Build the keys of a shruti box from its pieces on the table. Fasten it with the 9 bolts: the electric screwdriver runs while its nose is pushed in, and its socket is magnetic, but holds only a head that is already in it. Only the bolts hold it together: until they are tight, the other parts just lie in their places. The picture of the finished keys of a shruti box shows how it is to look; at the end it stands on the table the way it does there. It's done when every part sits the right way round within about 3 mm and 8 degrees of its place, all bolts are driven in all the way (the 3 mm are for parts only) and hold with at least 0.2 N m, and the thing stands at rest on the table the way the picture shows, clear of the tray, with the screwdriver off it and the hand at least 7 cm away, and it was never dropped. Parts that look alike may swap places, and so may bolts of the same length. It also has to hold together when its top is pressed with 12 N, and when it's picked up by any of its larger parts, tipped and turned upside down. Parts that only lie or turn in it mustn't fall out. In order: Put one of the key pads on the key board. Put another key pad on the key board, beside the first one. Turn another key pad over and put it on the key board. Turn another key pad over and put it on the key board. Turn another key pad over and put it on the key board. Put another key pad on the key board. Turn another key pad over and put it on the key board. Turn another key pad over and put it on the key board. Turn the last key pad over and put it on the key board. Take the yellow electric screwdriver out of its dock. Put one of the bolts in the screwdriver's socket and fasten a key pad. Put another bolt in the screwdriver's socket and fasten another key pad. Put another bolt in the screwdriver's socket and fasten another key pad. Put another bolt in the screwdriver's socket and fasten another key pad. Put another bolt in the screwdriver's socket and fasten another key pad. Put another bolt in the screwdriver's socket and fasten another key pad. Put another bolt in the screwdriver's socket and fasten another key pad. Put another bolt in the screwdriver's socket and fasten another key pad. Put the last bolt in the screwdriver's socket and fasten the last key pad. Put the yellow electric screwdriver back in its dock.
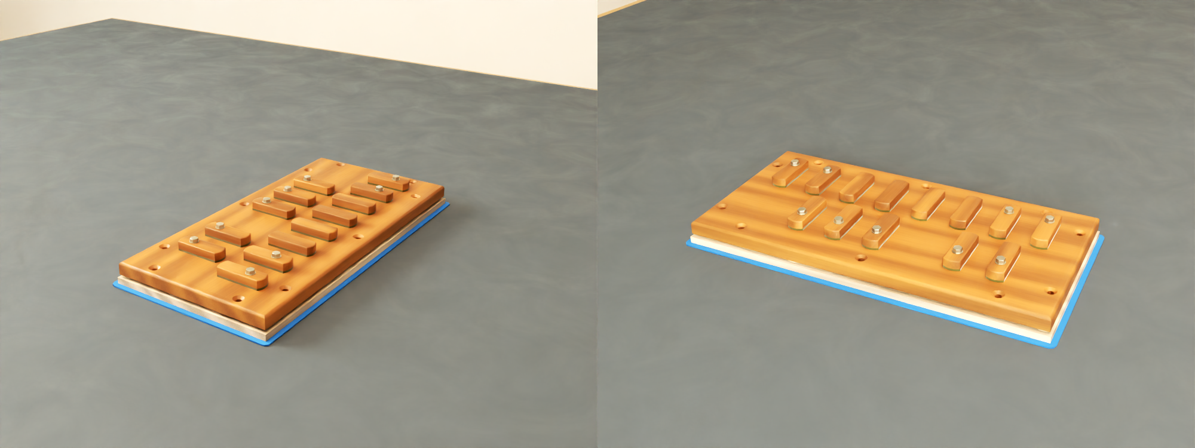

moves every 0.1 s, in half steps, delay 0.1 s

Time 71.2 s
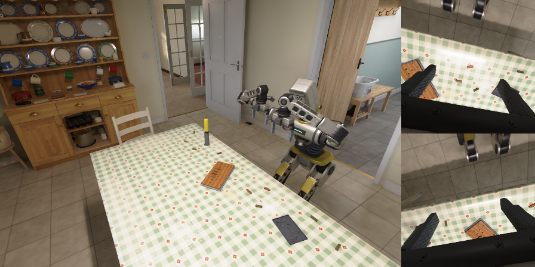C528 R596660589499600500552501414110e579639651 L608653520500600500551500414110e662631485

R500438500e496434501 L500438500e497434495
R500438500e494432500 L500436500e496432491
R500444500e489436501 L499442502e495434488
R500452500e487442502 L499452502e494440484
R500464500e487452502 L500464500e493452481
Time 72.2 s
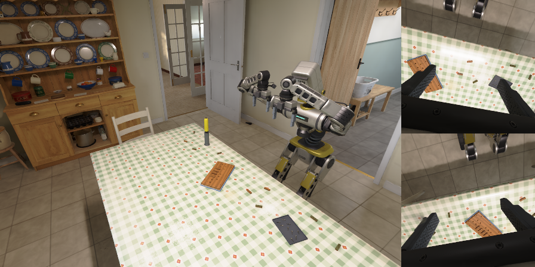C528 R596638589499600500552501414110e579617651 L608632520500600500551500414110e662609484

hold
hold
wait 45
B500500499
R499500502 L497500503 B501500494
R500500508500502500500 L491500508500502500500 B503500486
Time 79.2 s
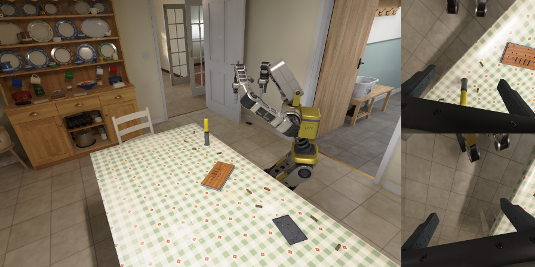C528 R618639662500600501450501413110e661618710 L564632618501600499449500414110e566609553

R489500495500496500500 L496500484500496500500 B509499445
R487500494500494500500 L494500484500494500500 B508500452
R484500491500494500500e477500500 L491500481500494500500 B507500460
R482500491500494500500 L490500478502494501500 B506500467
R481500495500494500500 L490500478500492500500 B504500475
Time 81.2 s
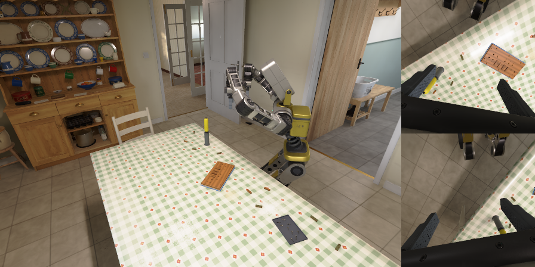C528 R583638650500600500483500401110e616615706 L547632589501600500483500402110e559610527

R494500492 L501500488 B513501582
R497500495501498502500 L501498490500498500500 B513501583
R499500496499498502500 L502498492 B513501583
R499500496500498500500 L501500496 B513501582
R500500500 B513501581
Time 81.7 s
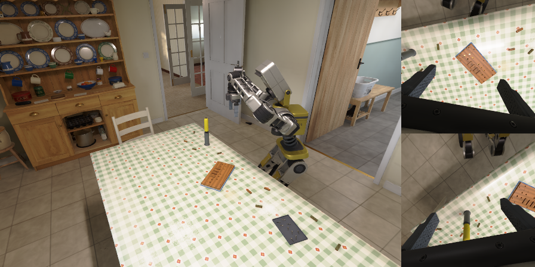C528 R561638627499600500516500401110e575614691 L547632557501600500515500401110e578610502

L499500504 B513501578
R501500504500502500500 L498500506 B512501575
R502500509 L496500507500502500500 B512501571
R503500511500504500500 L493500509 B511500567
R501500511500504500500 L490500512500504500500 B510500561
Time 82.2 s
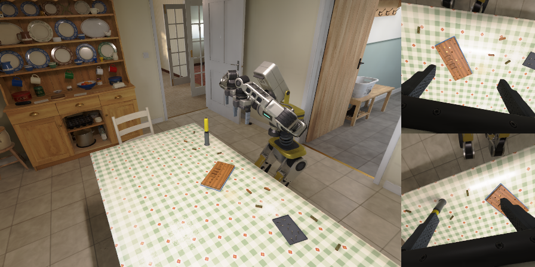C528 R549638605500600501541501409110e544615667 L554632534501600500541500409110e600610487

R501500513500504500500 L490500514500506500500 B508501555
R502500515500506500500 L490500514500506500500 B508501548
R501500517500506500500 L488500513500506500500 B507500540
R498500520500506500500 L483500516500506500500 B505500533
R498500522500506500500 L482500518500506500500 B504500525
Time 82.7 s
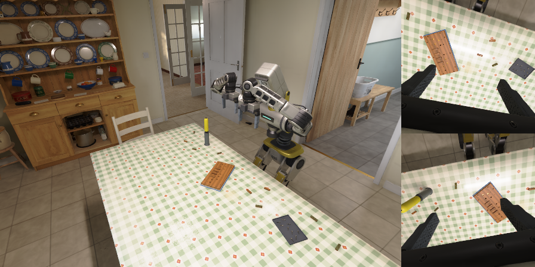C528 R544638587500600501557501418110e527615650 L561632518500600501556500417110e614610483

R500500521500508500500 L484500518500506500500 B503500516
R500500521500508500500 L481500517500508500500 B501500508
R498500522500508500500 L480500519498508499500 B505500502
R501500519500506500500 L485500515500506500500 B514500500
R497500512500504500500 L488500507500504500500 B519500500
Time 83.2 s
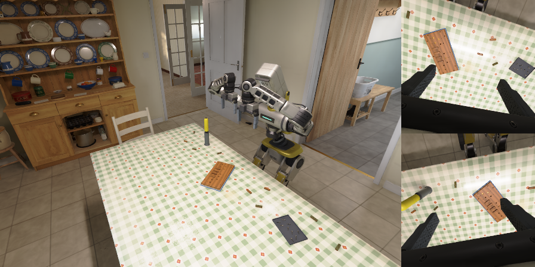C528 R542638588499600501555501417110e523617648 L558632519501600500555500416110e613609485

L489502501 B515500500
R501500502
hold
hold
R500500500
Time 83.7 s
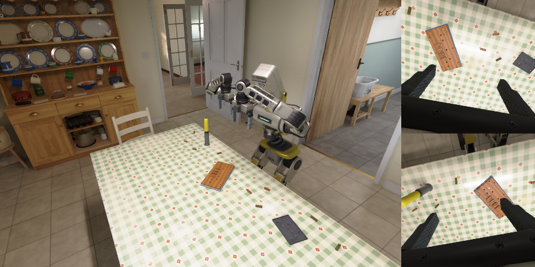C528 R537638586499600500554501416110e518617647 L552632517501600500553500415110e607609483

hold
hold
hold
hold
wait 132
L500502500500500500460
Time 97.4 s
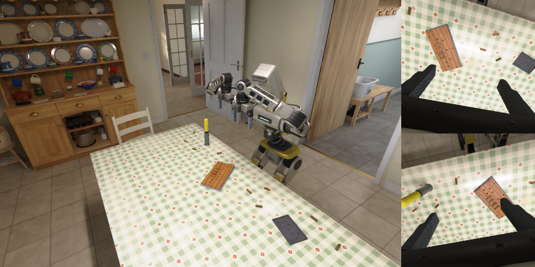C528 R537638586499600501554501416110e518617647 L552632517501600500553500415110e607609484

L503514497500492500460e510500494
L507534491500482500460
L511560484500470500460
L514584479500458500460e529528463
L516594473500452500500
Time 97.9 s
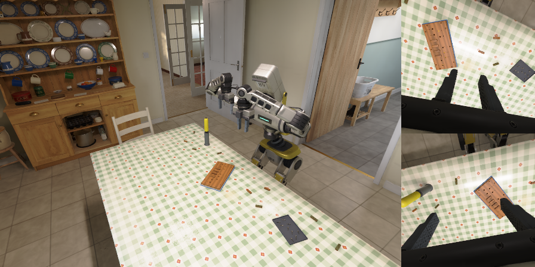C528 R537638586499600500554501416110e518617647 L553641515501600500567500426028e610611480

L515596471500450500500
L513598470502448501500
L513602470502448501500e530536469
L513602470500450500500
L510600472500450500500
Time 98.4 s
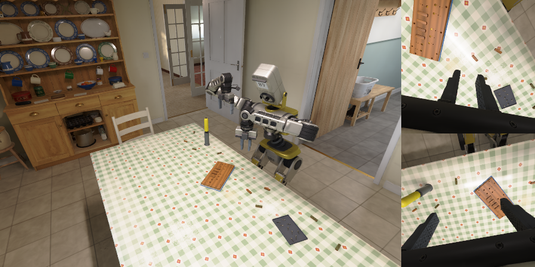C528 R537638586499600500554501416110e518617647 L557668507501600500594499465028e618621470

L510600472500450500500
L514600473500448500500
L516600473500448500500e519534485
L518598474500450500500
L516598473499450502500
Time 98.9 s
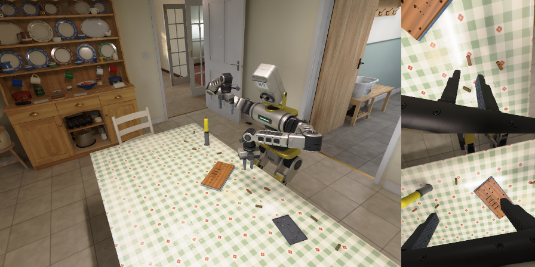C528 R537639586499600500554501416110e518617647 L561696499501600500599499513028e623631465

L512598472499450502500
L513594477500456500500
L511588482500462500500
L510572488500476500500e499526498
L506554493500490500500
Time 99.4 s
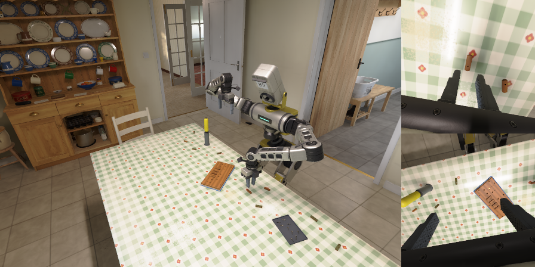C528 R537638586499600500554501416110e518617647 L564721493501600500586499551028e625642462

L502528499
L502510501
hold
hold
hold
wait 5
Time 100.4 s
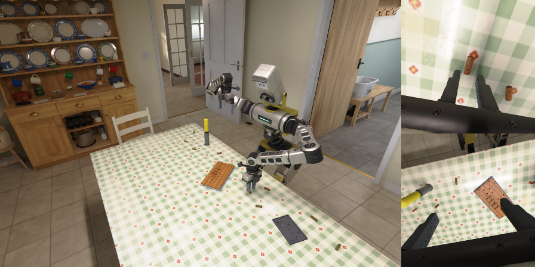C528 R537638586499600501554501416110e519617647 L565727493501600500585499553028e625645462

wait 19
L500502500
L497512503
L492524506
L493528504
L496526501
L498516499
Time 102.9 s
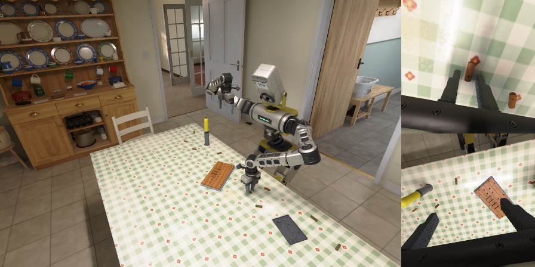C528 R537639586499600501554501416110e519617647 L563731493501600500585499553028e622647463

hold
hold
L500500500499500502472
hold
hold
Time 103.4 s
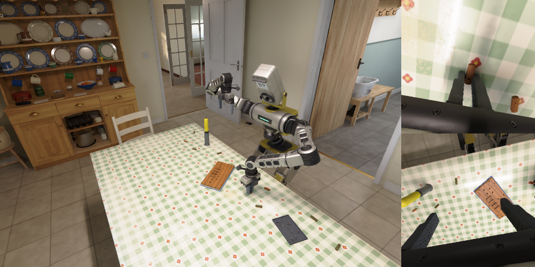C528 R537638586499600501554501416110e519617647 L563733493500600500585500553011e622648463

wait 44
R500500500500500500460
R491504508500504500460 L498488501
R478508519500510500460e504506528 L495472503500498500500
R459516536500518500460e509512548 L476464512501492498500
R440526550500526500467e515524565 L454468524501484498500
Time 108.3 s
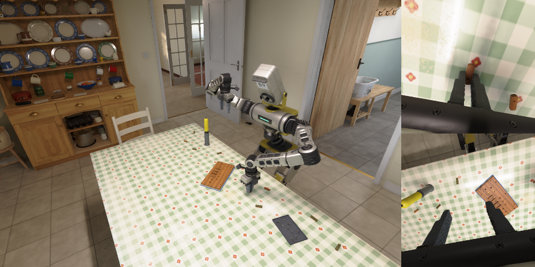C528 R535639588500600501551501414061e519618650 L563730493500600500585500553011e622647463

R429538559500532500500e517534571 L431474539500476500500
R430544563500532500500 L419480550500472500500
R432548564500532500500e519544564 L413482556500470500500
R431552566500532500500 L409486555500468500500
R433550560499530502500 L407486557499468502500
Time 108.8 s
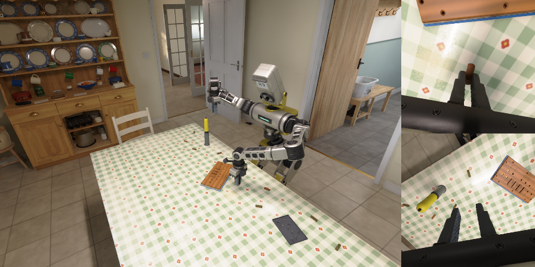C528 R517650604500600500525500403028e523628667 L545723504502600501571498570011e604645470

R435550552501528502500 L407490557499468502500
R434554550502528501500 L417500549499472502500
R435560552500528500500 L433510539500478500500
R439560553499528502500 L457520525500486500500
R442560550501526502500 L480528511499494502500
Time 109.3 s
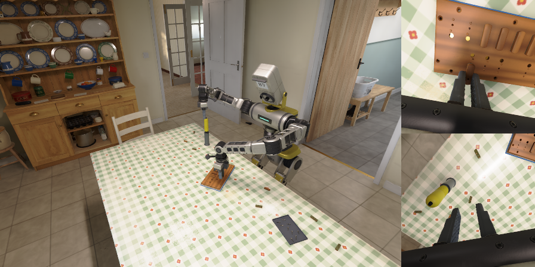C528 R499664619500600500498500400028e528639678 L522722518502600500550499587011e584648487

R445562547502526501500 L496524501
R448568545500524500500
R448570545499524502500
R444570544499524502500
R442572544499524502500 L501500498
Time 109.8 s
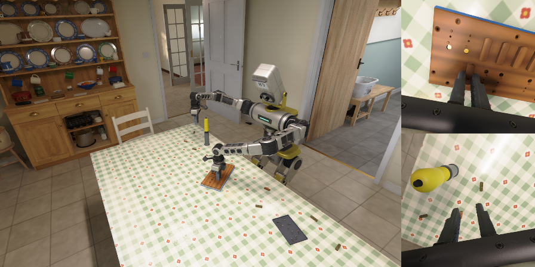C528 R484682632500600500474501403028e532646683 L519726519501600500547499588011e582651490

R442576544500524500500
R448578543500522500500
R453580543499522502500
R456580539499522502500e489502488
R456582537499520502500
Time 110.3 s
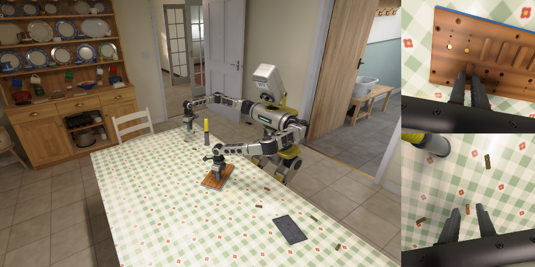C528 R470703644501600500454500411028e531648682 L519726519501600500547499588011e582651490

R460578532499518502500
R468574526500514500500
R479560515500510500500
R490548506
R498528499
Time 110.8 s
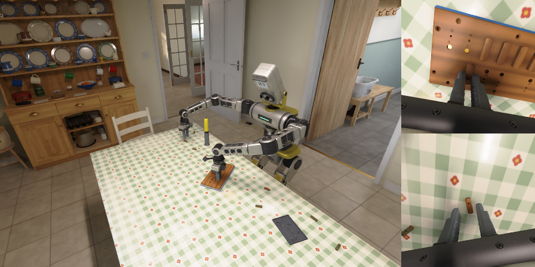C528 R461723652501600500441501419028e526651677 L519727519501600500547499588011e582650490

R500510500
hold
hold
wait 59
R500508500499502502500 L502502501
R498520501 L504506501
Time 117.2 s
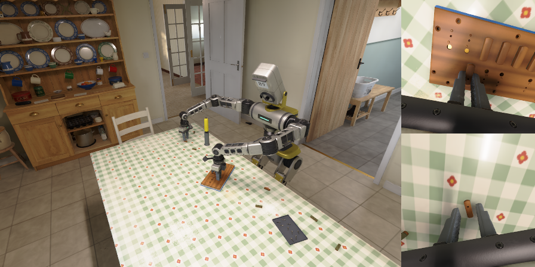C528 R460727652501600500441500419028e525651676 L519726519501600500547499588011e582650490

R499526502502502501500 L502508499
R501526498 L501506498
R501518498 L500506500
L501506502
R500500500 L501506502
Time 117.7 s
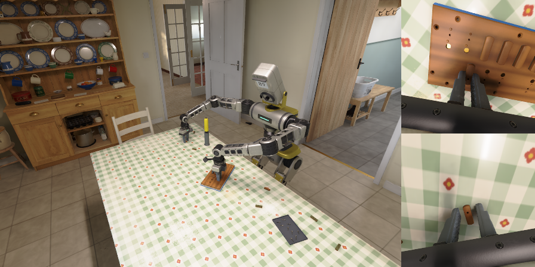C528 R460732652500600501440501420028e525653675 L520728519501600500547499588011e582651490

L502508501
hold
R500500500500500500472
hold
hold
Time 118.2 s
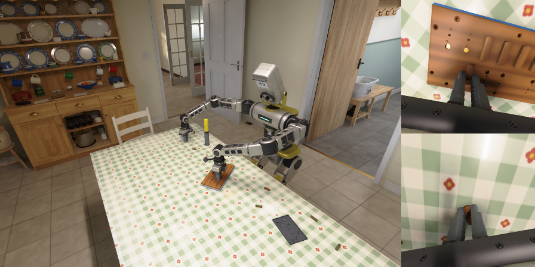C528 R460732652500600501440500420011e525653675 L520728519500600500547500588011e582651489

hold
hold
hold
hold
hold
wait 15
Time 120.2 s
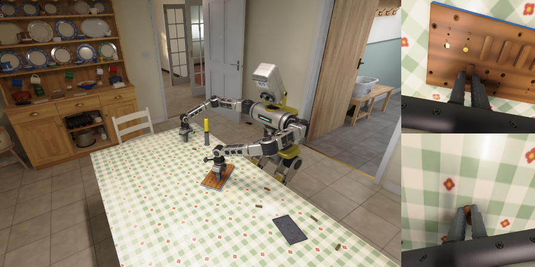C528 R460732652500600501440500420011e525653675 L520729519501600500547499588011e582652489

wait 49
L500502500
L500496500
L500492500
L500490500
hold
L500502500
L500506500
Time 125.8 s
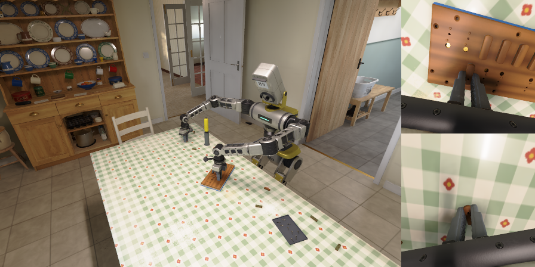C528 R460732652500600501440500420011e525653675 L520727519501600500547499588011e583651489

L500508500
L500506500
L500506500
L500504500
L500504500
hold
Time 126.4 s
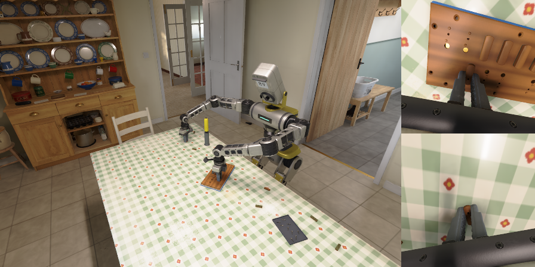C528 R460732652500600501440500420011e525653675 L520729519501600500547499588011e582651489

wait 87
L500504500500500500514
L500504500500500500508
hold
hold
R500492500 L502496501
R498476499 L502480501
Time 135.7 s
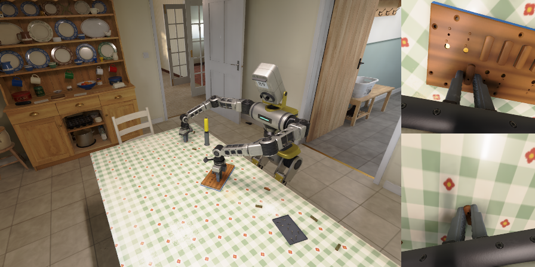C528 R460732652500600501440500420011e525653675 L520729519501600500547500588019e582652489

R504460487500510500500 L507468490500498500509
R513454462500526500500 L523472469500496500500
R522454438500540500500 L542482447500494500500
R527456420500552500500 L555490432500492500500
R530462411498560499500 L563494426501490498500
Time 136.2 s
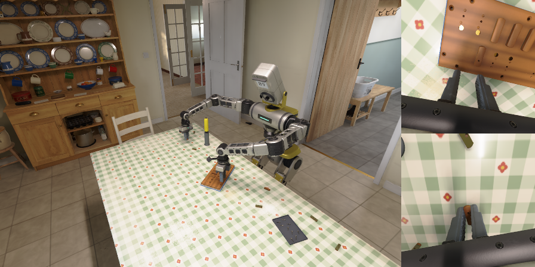C528 R463721643499600501424500436011e526651677 L527723511501600500544500590028e588647483

R529466406498562499500 L566494423501490498500
R531470405500562500500 L566496423500492500500
R533472407500564500500 L566498423500492500500
R532472409498566499500e477484464 L566500423501492498500
R532476409498566499500 L567500424501490498500
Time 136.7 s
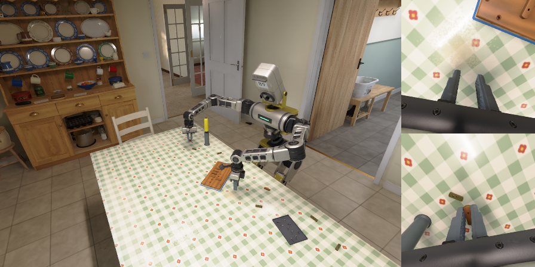C528 R472713618499600501401499488011e521649671 L545722490501600500536499593028e608645468

R533482405500566500500 L566498423500490500500
R536488402500566500500 L565498425500492500500
R537490400498566499500 L561502430501492498500e567496484
R533490399498566499500 L552512440501492498500
R531492399500566500500 L537522457
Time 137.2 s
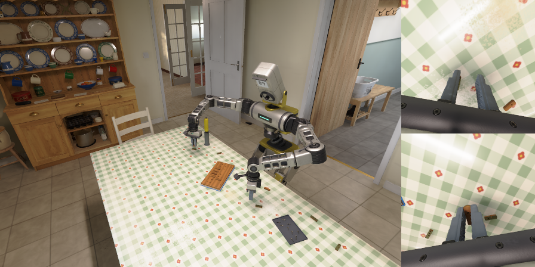C528 R481708592499600500412499548011e514645658 L562722471501600501529499596028e629645461

R534496402500568500500 L521532477498498499500
R536496402498568499500 L507526490
R534500404498566499500
R530508402500566500500e492496412 L500504500
R533514399500566500500
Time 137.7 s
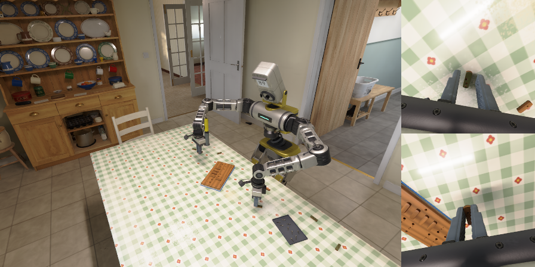C528 R491707565500600500456500590011e508645636 L566727466501600500527499596028e633647460

R535516398500566500500
R534520402499566502500
R534524404499566502500
R532528403498564499500
R530532411498558499500
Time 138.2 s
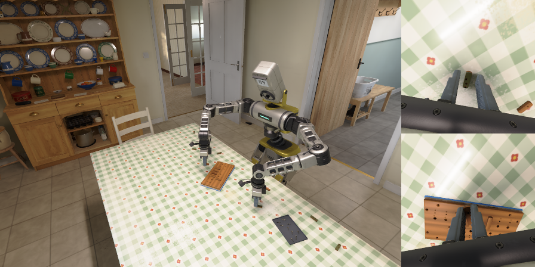C528 R500713538500600501516499599011e510647610 L566727466501600500527499596028e633646460

R527540429499548502500
R520542452499534502500
R508540477500518500500
R500530494
R498516499
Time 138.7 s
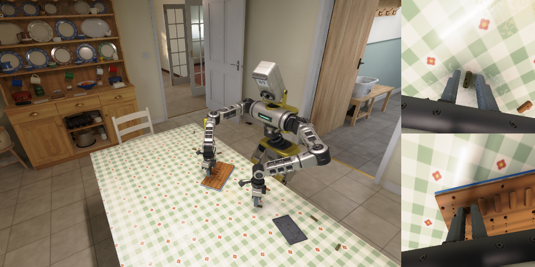C528 R505723524501600501547499588011e517653593 L566727466501600500527499596028e633646460

R500504500498500501500
hold
R500500500500500500500
hold
hold
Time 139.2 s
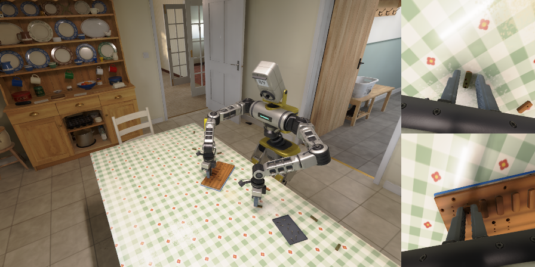C528 R505724524500600500547500588011e517654593 L566727466501600500527499596028e633646460

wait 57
L500502500
R500506500 L503514503
R500512500 L505526504500502500500
R498512501 L503530503
R498508501 L502526501
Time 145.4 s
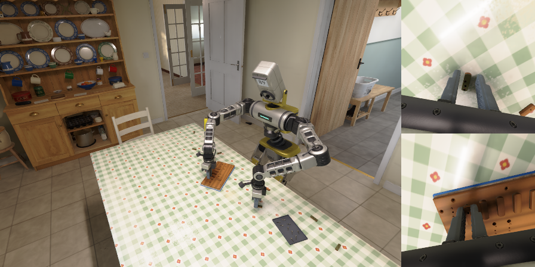C528 R505726524500600500547500588011e518655593 L567731466501600500528499596028e633647460

R500506500
R502506501
R500508500 L500502500
R500508500
hold
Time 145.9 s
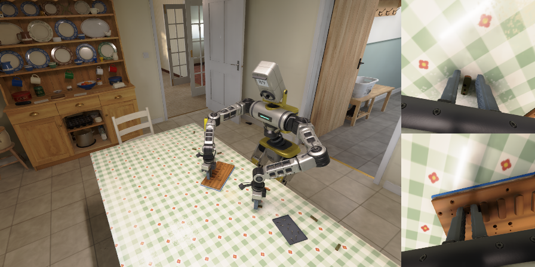C528 R505727524500600500547500588011e518656593 L567733467501600500528500596028e632649460

L500502500500500500472
hold
hold
hold
hold
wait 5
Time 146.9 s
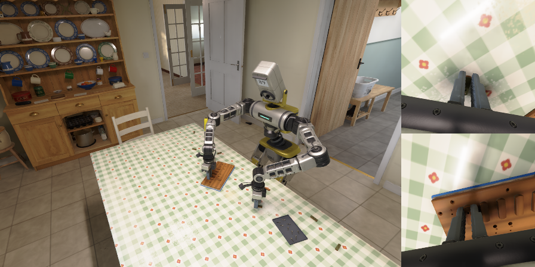C528 R505727524500600500547500588011e518656593 L567733467501600500528500596011e632649460

hold
hold
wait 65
R499504504502500501514
R499504504502500501508
hold
